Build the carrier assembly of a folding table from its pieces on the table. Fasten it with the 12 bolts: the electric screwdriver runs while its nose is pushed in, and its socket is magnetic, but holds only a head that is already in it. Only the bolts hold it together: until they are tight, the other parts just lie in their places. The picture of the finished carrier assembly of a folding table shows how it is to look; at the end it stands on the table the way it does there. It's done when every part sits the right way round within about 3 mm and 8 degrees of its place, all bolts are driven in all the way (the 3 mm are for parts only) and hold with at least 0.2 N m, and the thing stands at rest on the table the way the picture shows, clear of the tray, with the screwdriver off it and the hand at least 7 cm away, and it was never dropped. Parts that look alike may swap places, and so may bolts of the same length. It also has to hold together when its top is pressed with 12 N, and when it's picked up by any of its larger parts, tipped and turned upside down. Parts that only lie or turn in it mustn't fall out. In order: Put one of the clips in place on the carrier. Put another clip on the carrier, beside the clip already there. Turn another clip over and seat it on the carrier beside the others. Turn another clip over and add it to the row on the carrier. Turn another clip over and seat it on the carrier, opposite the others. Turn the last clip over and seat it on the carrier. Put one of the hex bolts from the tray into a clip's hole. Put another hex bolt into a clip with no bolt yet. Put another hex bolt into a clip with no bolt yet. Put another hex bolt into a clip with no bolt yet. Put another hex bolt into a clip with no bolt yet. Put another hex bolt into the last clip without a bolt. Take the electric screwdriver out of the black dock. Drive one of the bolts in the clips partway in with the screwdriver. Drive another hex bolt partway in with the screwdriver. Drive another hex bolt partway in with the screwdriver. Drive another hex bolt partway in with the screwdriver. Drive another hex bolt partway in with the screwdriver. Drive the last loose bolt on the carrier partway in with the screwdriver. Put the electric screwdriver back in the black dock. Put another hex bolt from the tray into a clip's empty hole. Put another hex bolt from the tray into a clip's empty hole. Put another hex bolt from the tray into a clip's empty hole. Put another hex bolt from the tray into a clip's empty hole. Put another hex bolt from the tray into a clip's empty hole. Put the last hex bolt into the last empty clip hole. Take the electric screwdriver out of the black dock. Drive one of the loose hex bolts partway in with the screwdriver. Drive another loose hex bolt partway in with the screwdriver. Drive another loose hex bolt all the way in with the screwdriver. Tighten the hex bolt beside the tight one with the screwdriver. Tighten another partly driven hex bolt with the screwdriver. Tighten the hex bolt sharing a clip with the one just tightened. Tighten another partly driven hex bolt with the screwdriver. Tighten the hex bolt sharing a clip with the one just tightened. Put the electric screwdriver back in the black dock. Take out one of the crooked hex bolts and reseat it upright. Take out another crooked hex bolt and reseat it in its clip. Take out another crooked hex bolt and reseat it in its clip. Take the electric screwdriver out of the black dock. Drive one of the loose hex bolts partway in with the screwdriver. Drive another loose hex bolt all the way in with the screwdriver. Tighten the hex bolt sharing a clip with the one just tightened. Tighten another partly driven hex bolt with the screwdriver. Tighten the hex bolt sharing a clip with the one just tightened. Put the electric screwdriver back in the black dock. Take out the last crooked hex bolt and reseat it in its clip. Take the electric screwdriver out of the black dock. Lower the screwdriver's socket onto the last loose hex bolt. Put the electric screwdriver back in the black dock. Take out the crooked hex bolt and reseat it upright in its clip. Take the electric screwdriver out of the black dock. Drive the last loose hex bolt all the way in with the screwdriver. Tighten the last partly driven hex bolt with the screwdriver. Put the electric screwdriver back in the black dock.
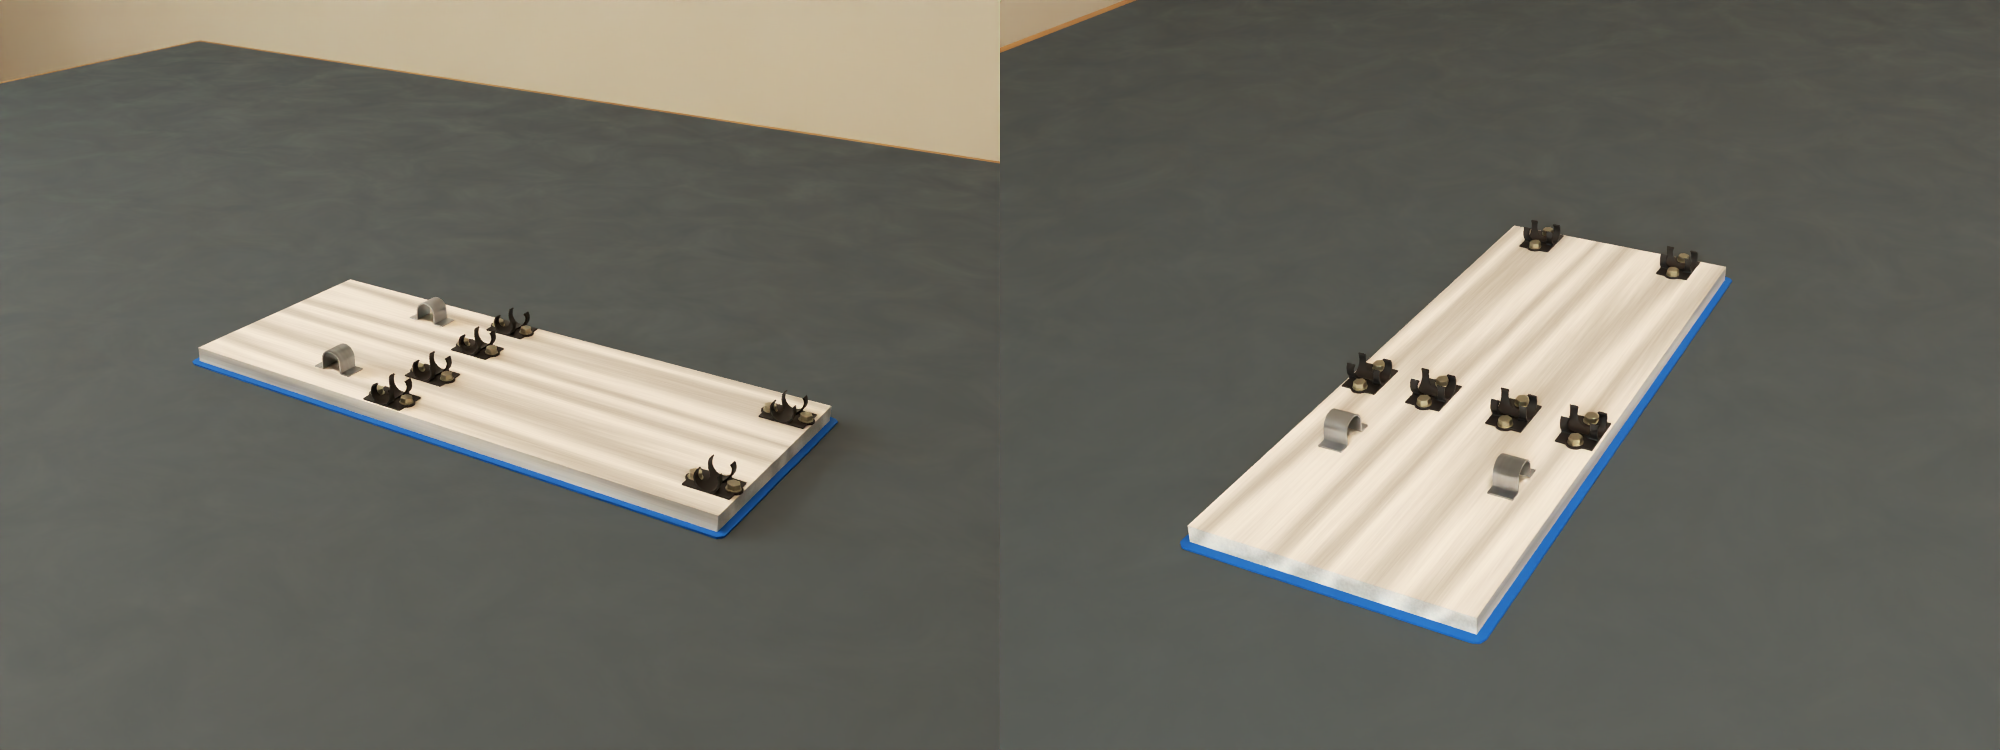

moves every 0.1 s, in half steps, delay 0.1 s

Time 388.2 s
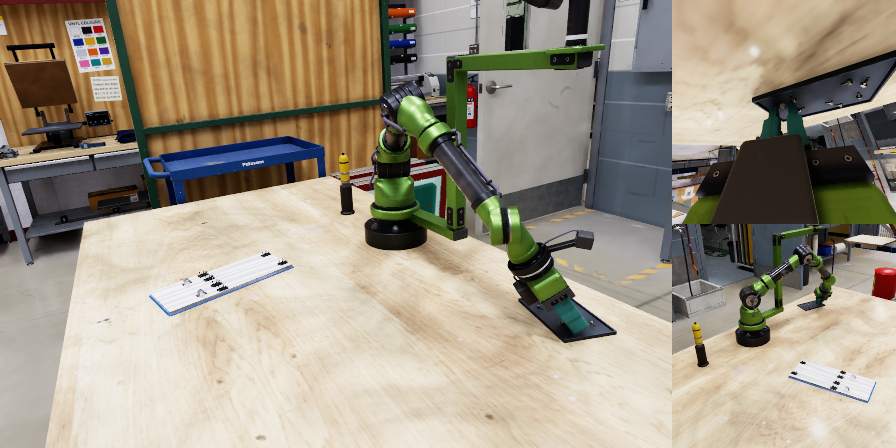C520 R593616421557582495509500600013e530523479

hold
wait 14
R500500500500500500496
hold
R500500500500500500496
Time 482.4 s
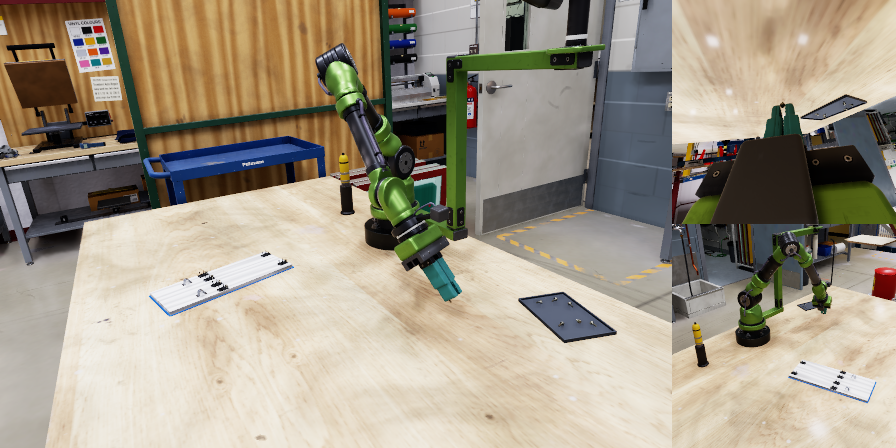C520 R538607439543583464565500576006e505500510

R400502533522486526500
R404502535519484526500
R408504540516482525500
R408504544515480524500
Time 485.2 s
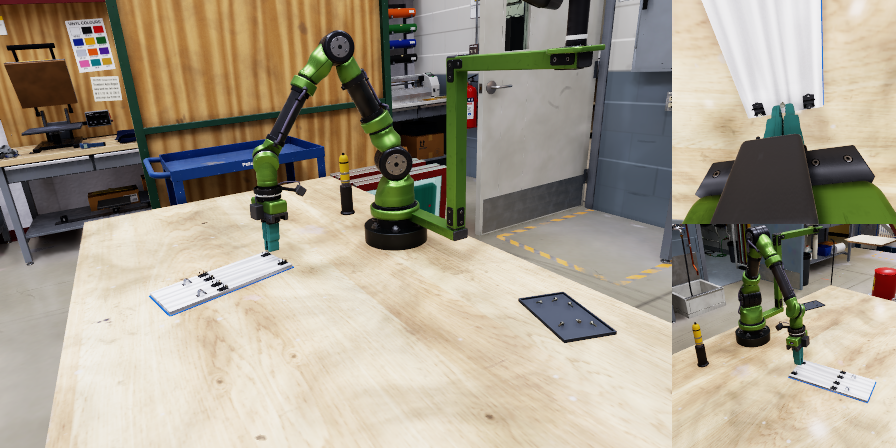C520 R448611520495600495436500577006e498494540

hold
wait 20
R500502503
R499502508
R497502520
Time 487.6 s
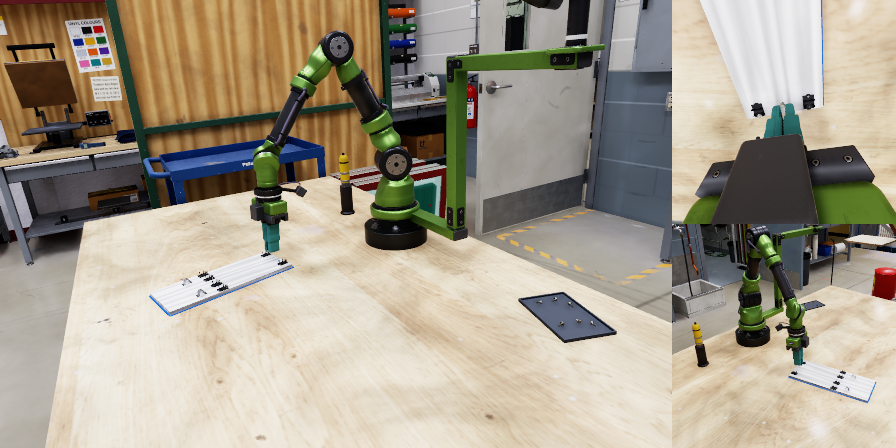C520 R448611520495600495436500577006e498494540

R495502531
R494504536
R493504537
R493502532
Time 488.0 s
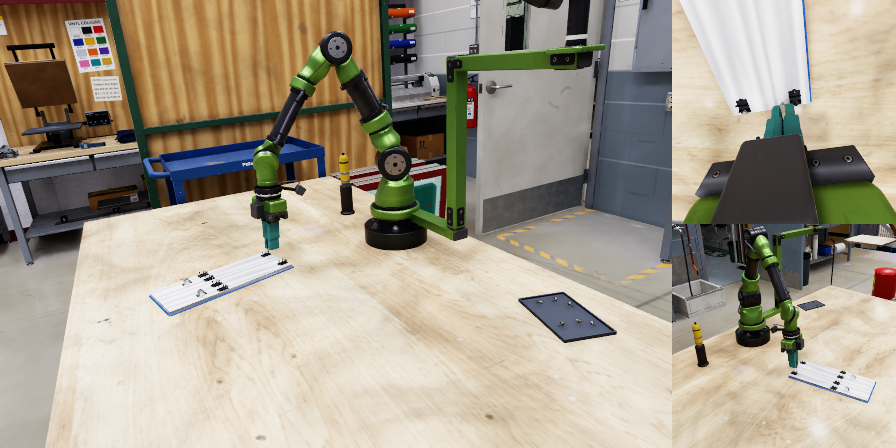C520 R447612527495600495436500577006e497494543

R496502522
R498504511
R501508504
R498510501
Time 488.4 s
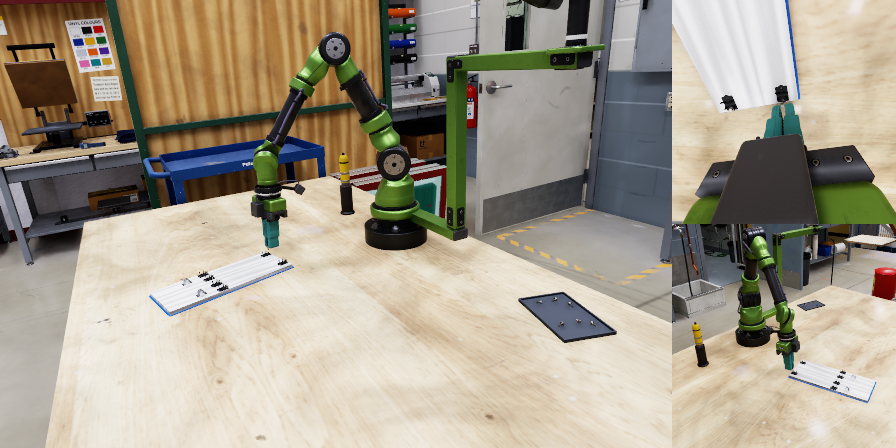C520 R446613531495600495436500577006e497494544

R500510500
R500508500
R500506500500502500500
hold
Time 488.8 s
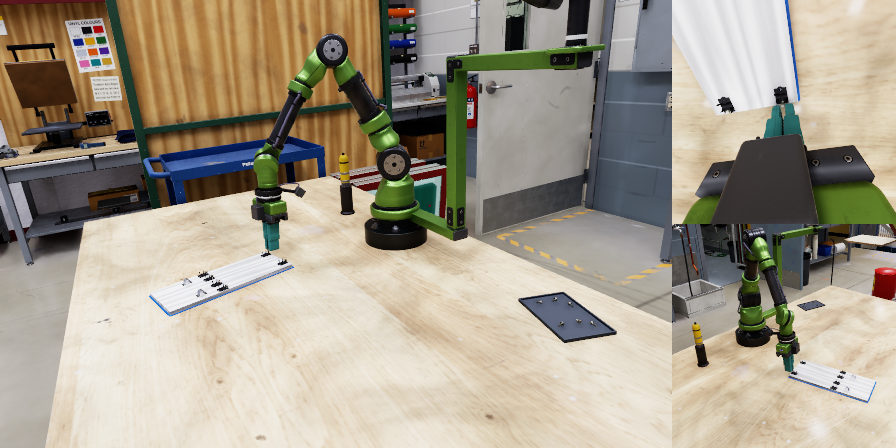C520 R446614531495600495437500577006e495495544

hold
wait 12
R500500500500498500500
R500500500500496500500
R500500500500496500500
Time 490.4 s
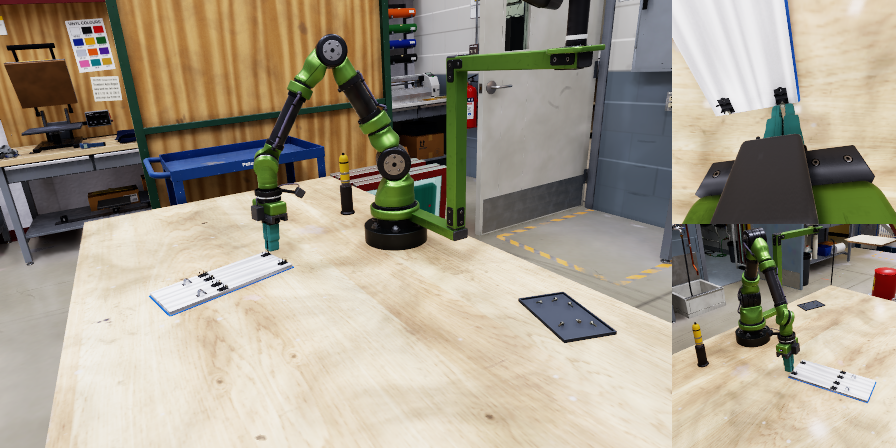C520 R446614531495600495436500577006e495495544

R500500500500496500500
R500504500
R500506500500498500500
hold
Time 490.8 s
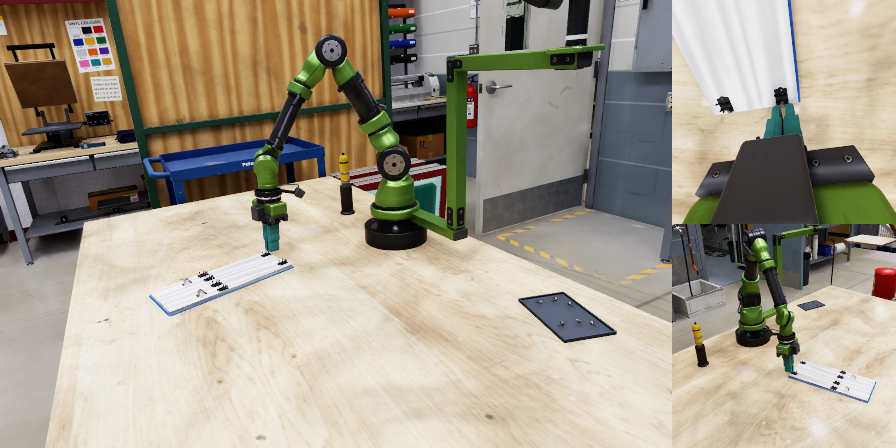C520 R446615531495600495434500575006e495495544

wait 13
R500500500500498500500
R500502500500496500500
hold
R500504500
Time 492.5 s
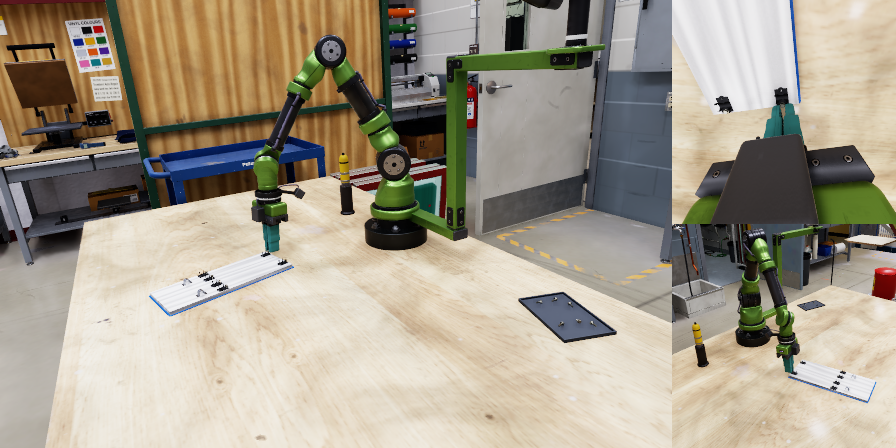C520 R446615531495600495433500574006e494496545

R500506500
hold
R500504500
hold
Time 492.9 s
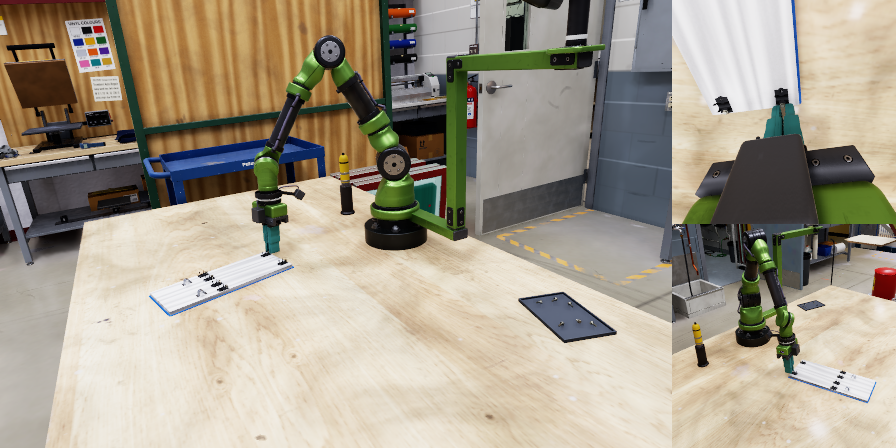C520 R446616531495600495433500574006e494496545

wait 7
R500502500
R500502500500500500514
R500502500500500500507
hold
hold
hold
hold
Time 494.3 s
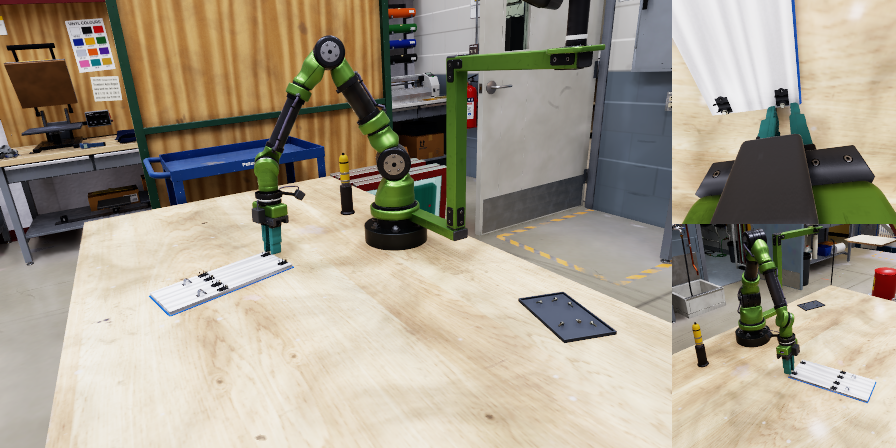C520 R446616531495600495433500574013e494496545

R500498500
R500496500
R500492500
R501486502
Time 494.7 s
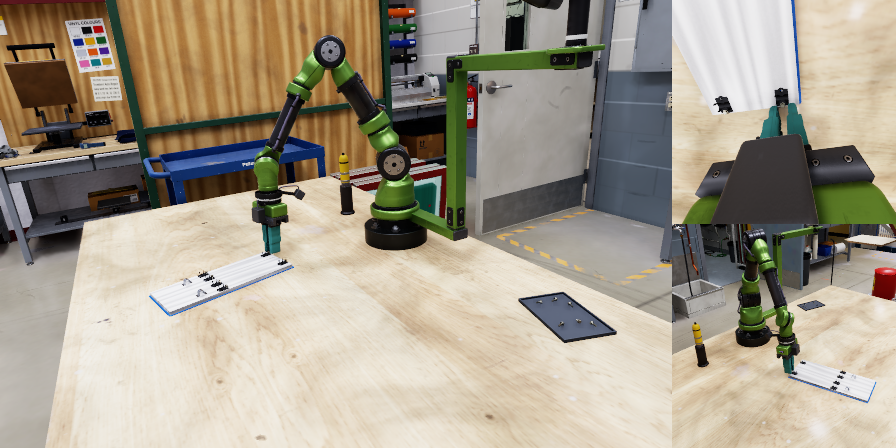C520 R446615531495600495433500574013e494496545

R501484502
R501488502
R500492500
hold
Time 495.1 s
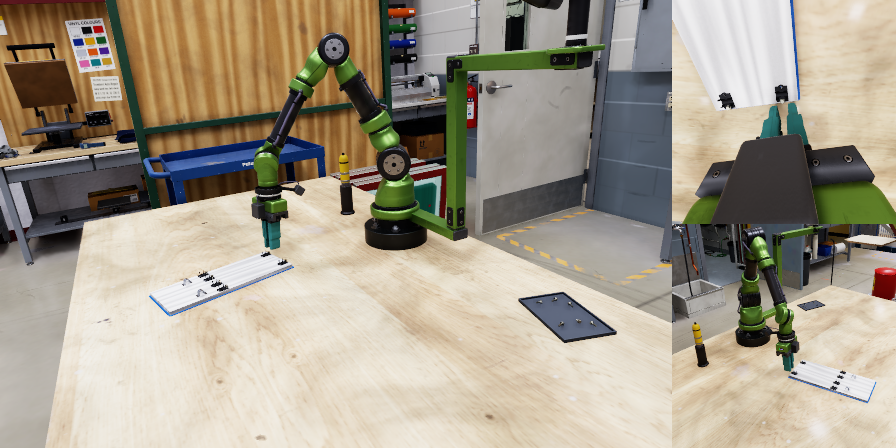C520 R447613531495600495433500574013e497494545

hold
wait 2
Re500500490
hold
hold
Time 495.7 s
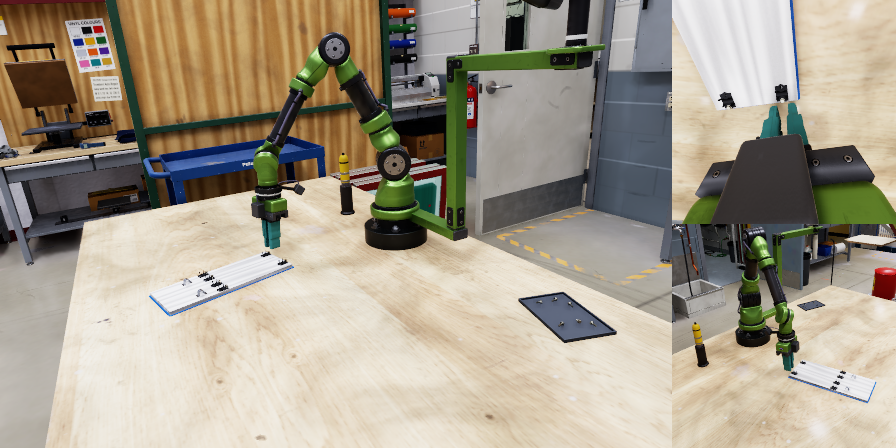C520 R447613531495600495433500574013e497494543

hold
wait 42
R500496500
R500490500
R500480500
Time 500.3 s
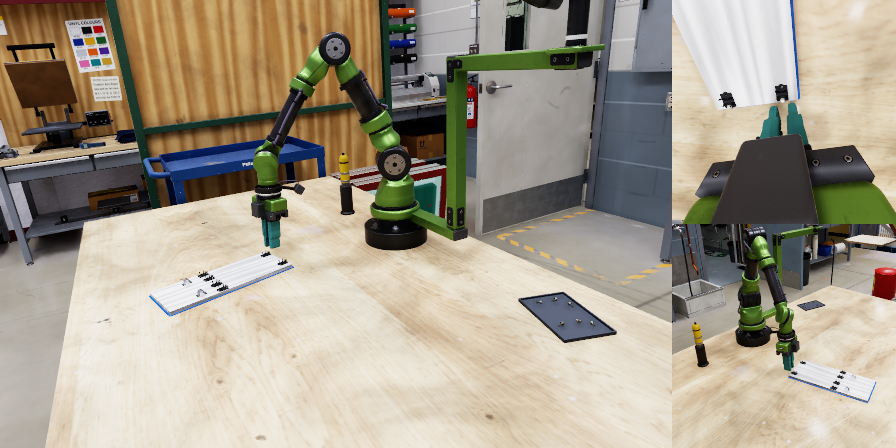C520 R447612531495600495433500574013e498494543

R501466502500502500500
R504462509500514500500
R507468517500530500500
R514476529500552500500
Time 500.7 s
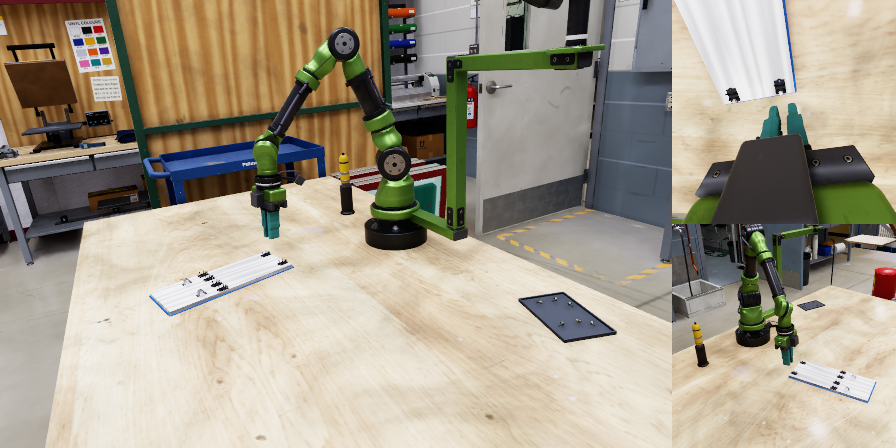C520 R447605533494600496441500581013e504491544

R519476543500572500539
R523474552500586500500
R524472557500592500500
R525472558498594501500
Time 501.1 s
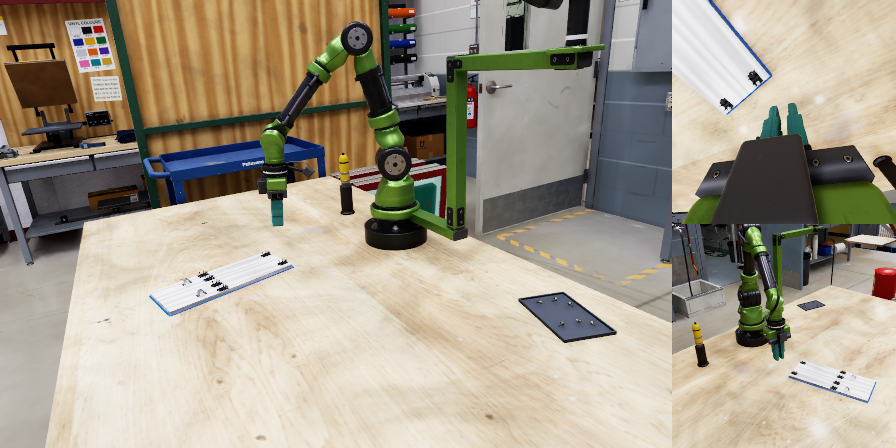C520 R452599543492600500497500600021e513489544

R527472557500592503500
R528472556501586502500
R528472556501582502500
R531474557504578502500
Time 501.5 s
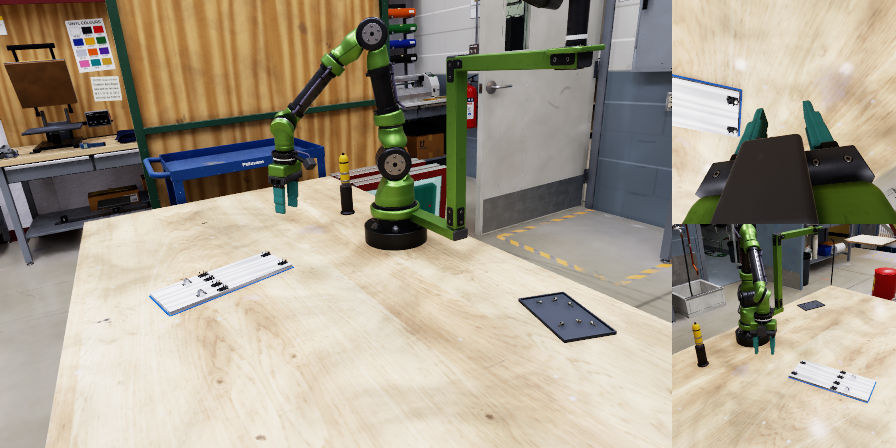C520 R458593555492600505558501581052e523487545

R531474557504574502500
R530472555505568504500
R531470554507562503500
R533470553507558503500
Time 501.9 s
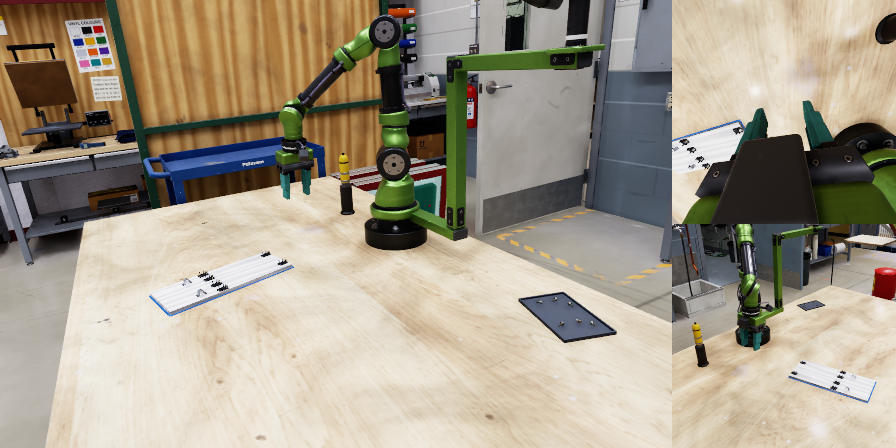C520 R464587567494599512591500542052e531487545

R535470551507552503500
R538470552508546501500
R538472552510540500500
R538472549512534499500
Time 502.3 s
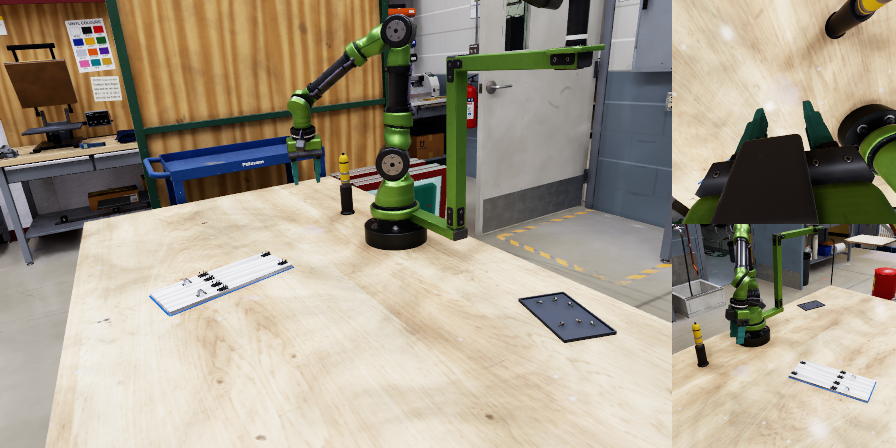C520 R472580578498598519600500508052e538487544

R540472548512530499500
R540470548512526499500
R540470548512520499500
R540470548513516498500
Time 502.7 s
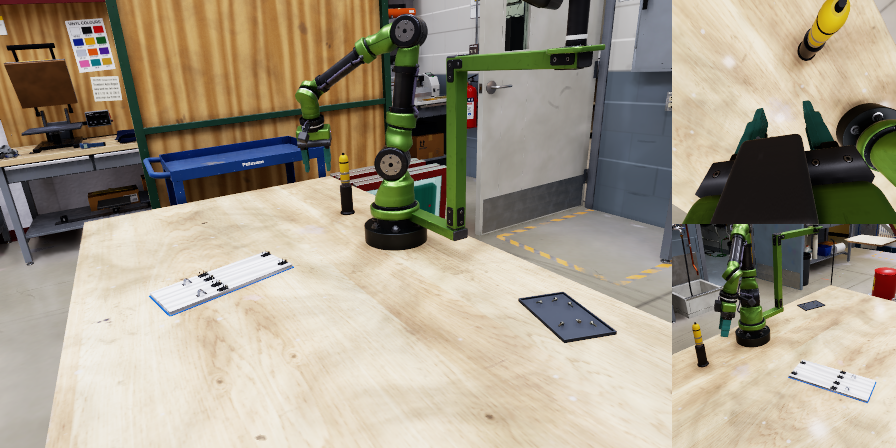C520 R481574589503596527599500489052e544488542

R540472548513514498500
R541472547513510498500
R540472545515508497500
R535474539512506496500
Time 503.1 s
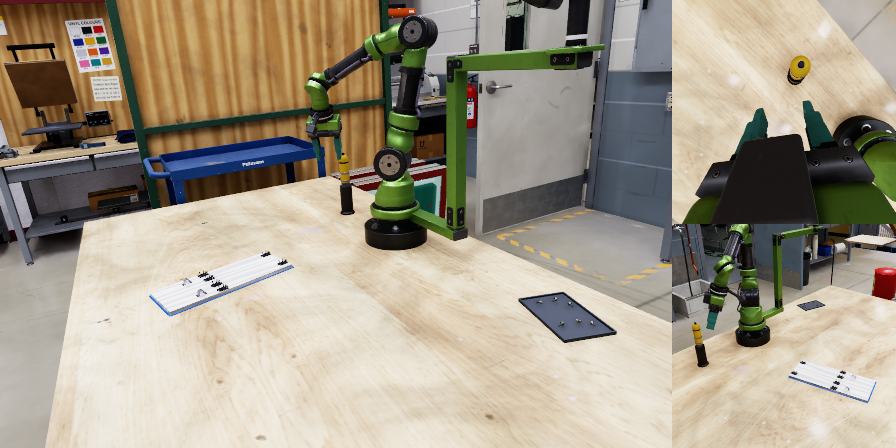C520 R489568599507593536598500481052e548489539

R528478532510504497500
R520490525
R511506519504502499500
R505514511
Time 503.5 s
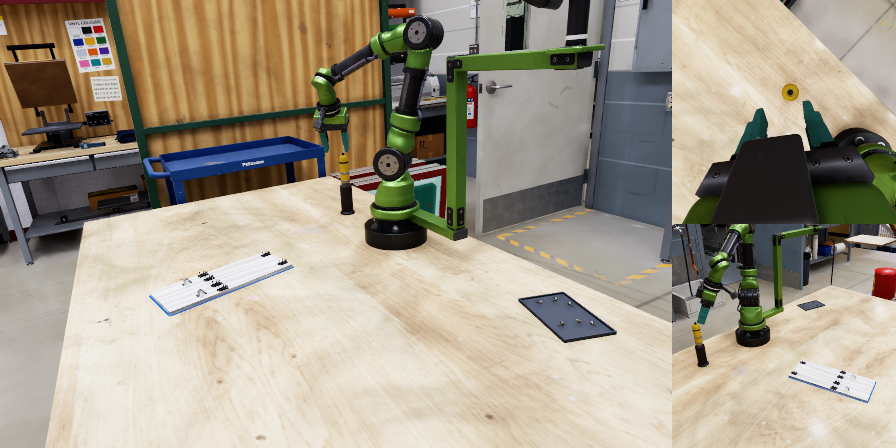C520 R494566605509591541598500479052e550490538

R502514506
R501510504
hold
hold
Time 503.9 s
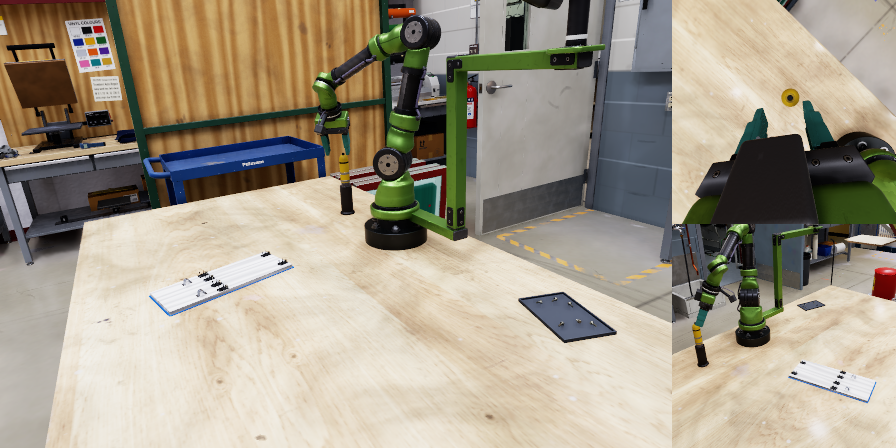C520 R494568606509591541598500478052e549490539

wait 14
R501502502
R502506503
R507518507
R511528512
R513536515
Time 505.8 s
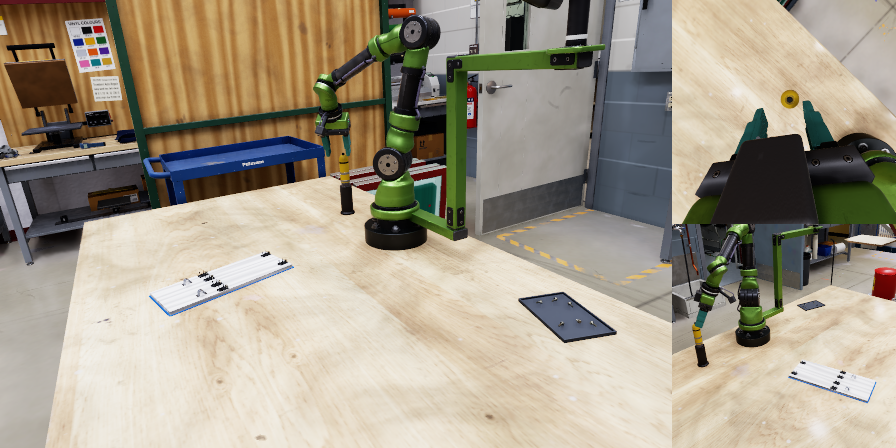C520 R495570607509591541598500478052e547489539

R515542517
R512540516
R509534516
R505530514
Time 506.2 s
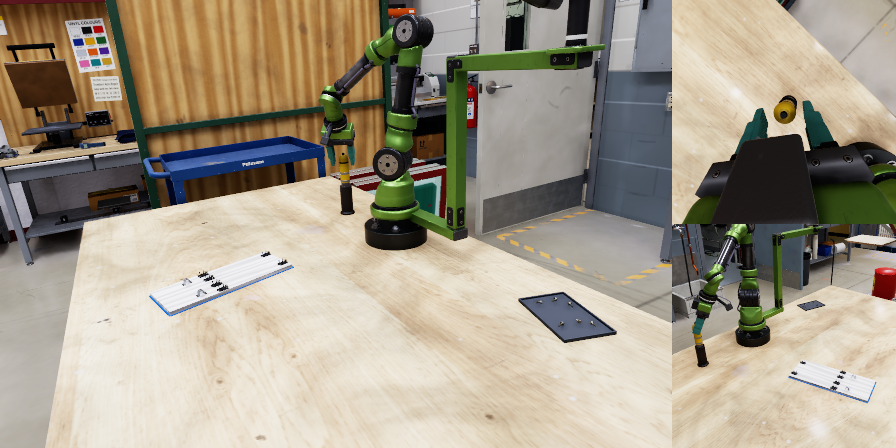C520 R498579610509591541598500478052e542488541

R504528512
R503526510
R503524510
R503520510
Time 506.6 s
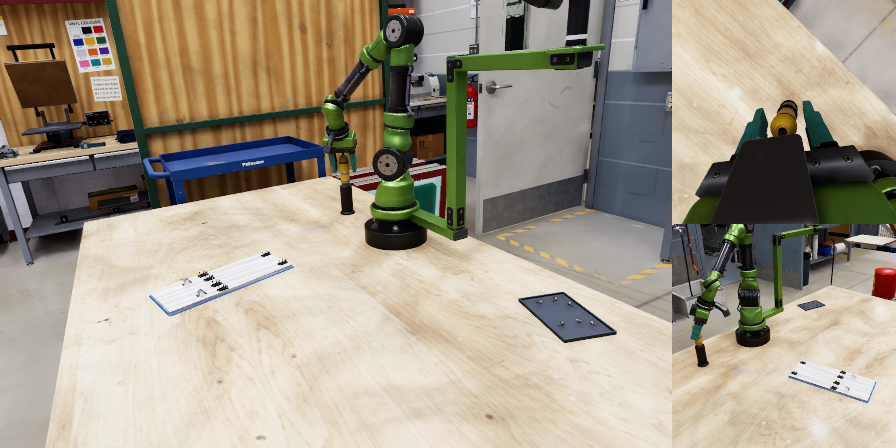C520 R499585613509591541598500478052e537487544

R501516509
R501512504
R501506502
hold
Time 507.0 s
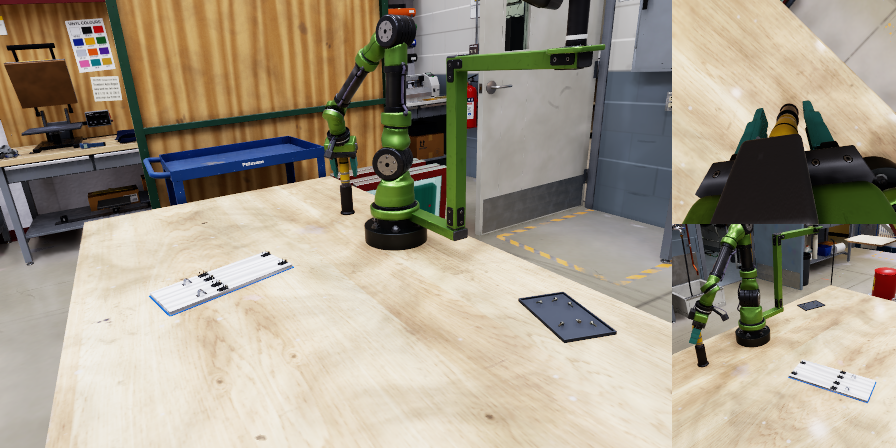C520 R499588614509591541598500478052e534487545

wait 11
R500500500500500500460
R500500500500500500460
R500500500500500500460
hold
hold
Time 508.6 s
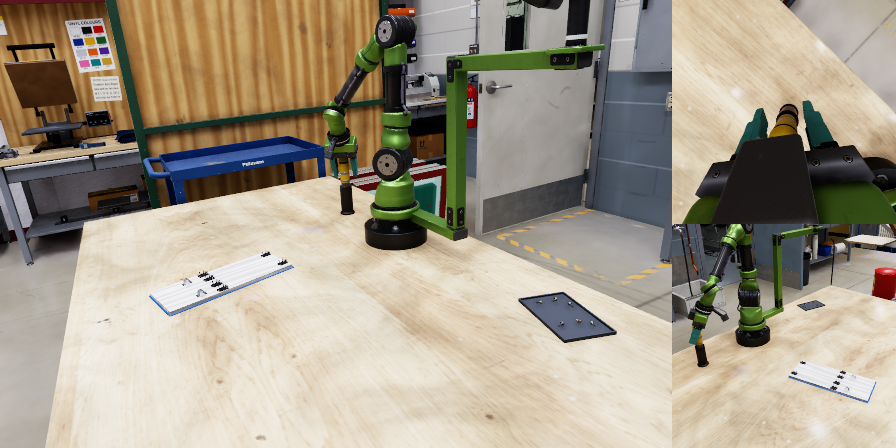C520 R499588614509591541598500478039e535487545

R500500500500500500461
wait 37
R500498500
R500492500
R500476500
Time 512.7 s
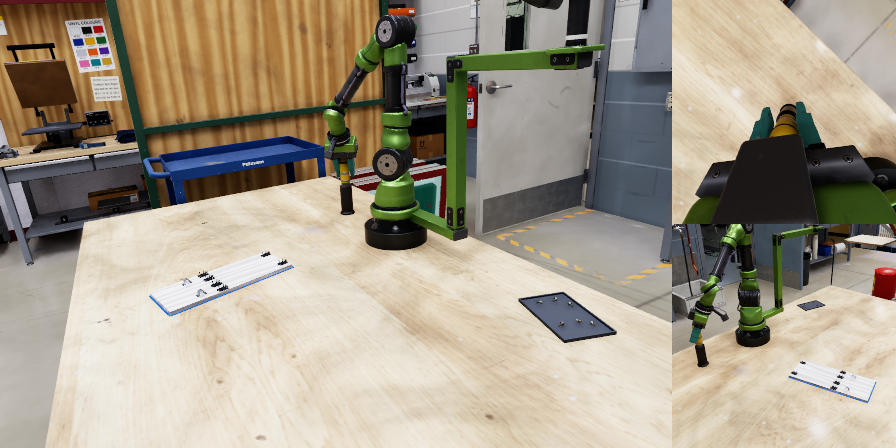C520 R499588614509591541598500478034e535487545

R500458500
R500444500
R498436501
R498432501
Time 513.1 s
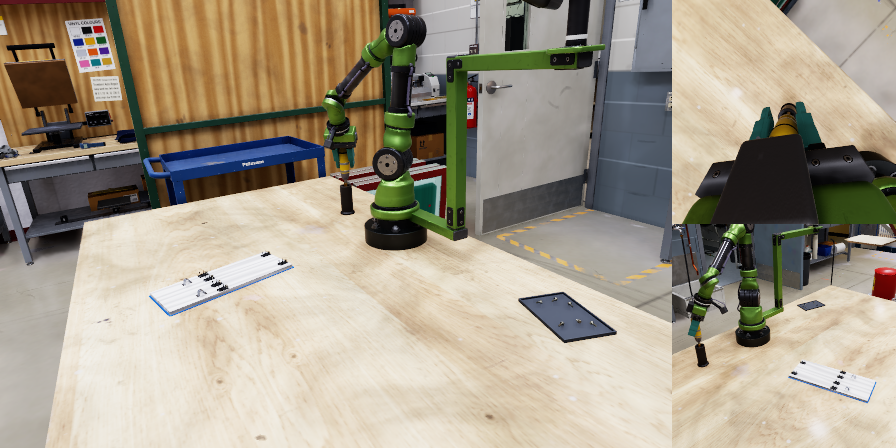C520 R499577614509591541598500478034e543488541

R499430498
R499428498
R497430500
R493436497500498500500
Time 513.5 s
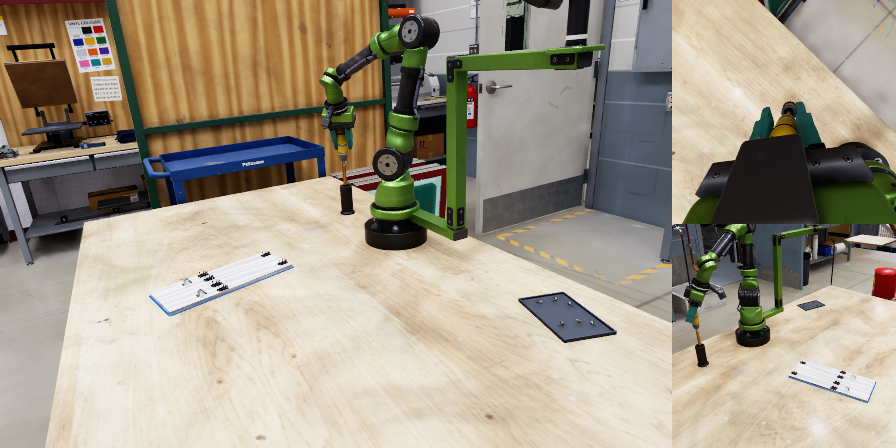C520 R499562614509591541598500478034e549490538

R483444493500496500500
R461462484500492500500
R441482473500488500500
R426502462502484499500
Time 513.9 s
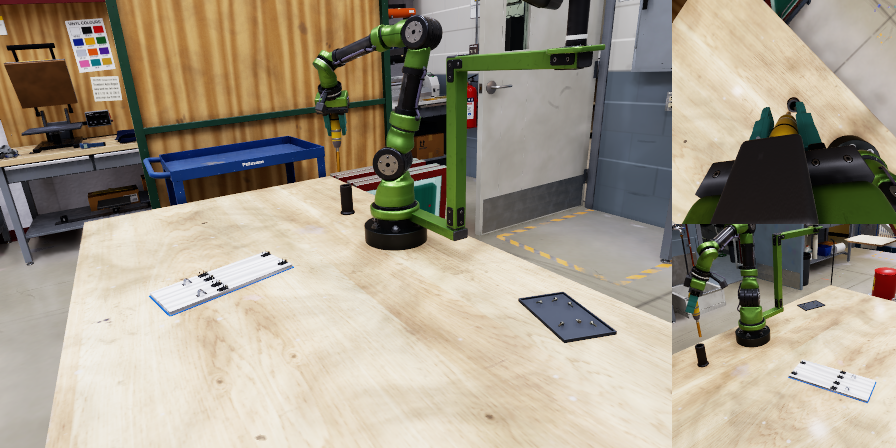C520 R491553611506591542599500484034e548489539

R418514455500482500500
R414518453500480500500
R413518452500478500500
R415520448500480500500
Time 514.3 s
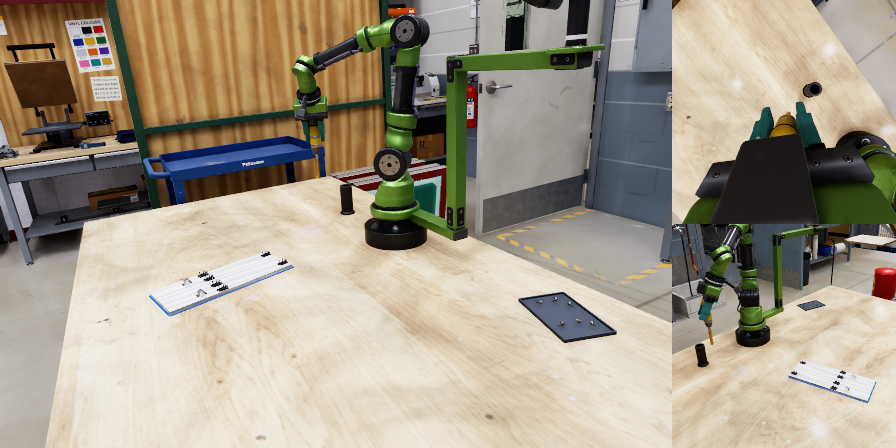C520 R473557601501590543600500499034e541488542

R417522444498480501500
R421522441498480501500
R423520437500480500500
R426522432500480500500
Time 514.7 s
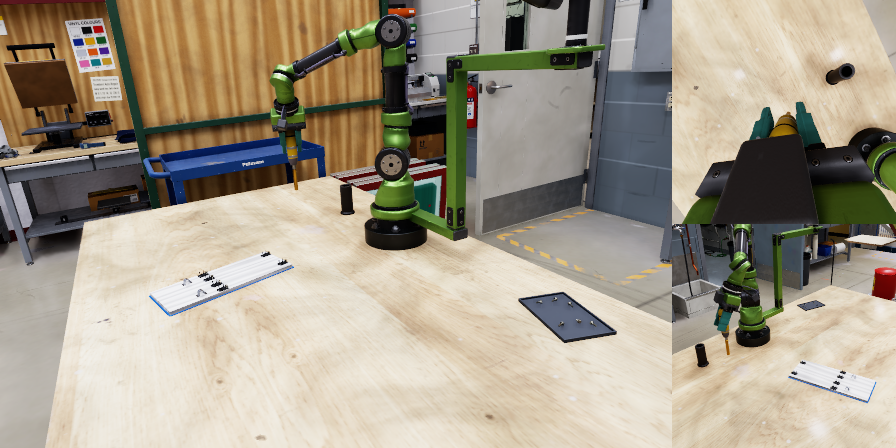C520 R456562588495591542599499513034e531487545

R428522428500480503500
R433522425498480501500
R435520421500480500500
R436518415500480500500
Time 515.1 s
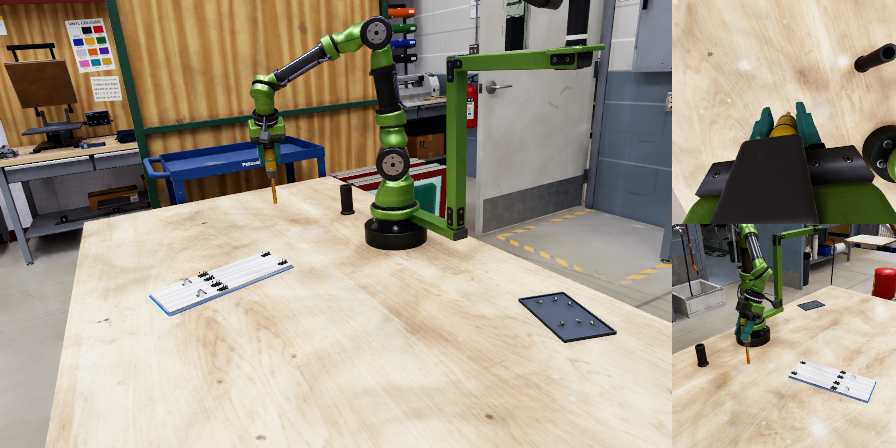C520 R441567572489591541596500527034e521488545

R438518411498480501500
R443520408498480501500
R445520404500480500500
R447520400500480500500
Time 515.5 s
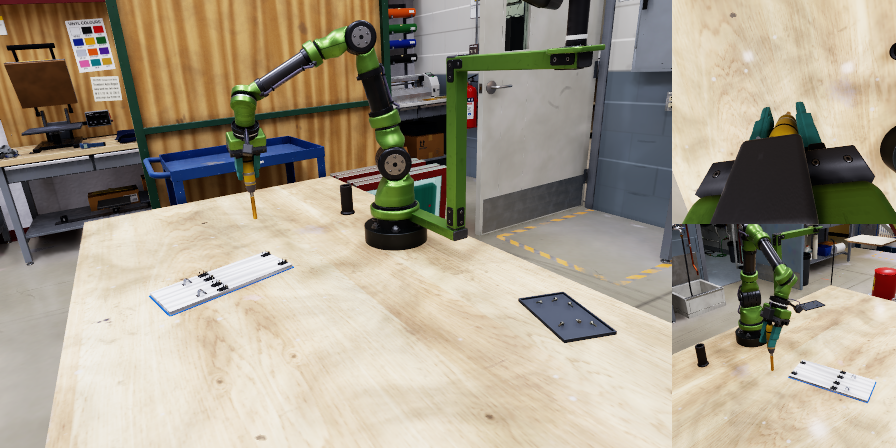C520 R429571552483591539591500541034e510490543

R448520397500480500500
R449520391498480501500
R454520388498480501500e444526477
R459520392500480500500
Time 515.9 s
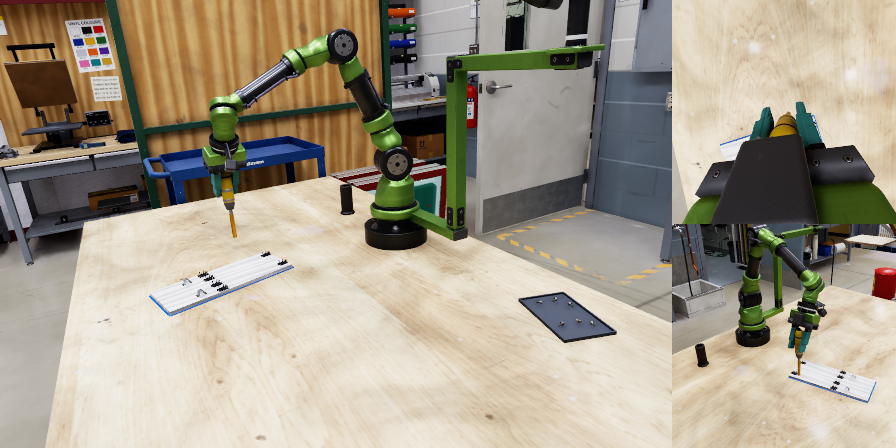C520 R418576529478591536584500554034e497494537

R460520400501482502500
R467518420500486503500
R479520444498490501500
R489524471
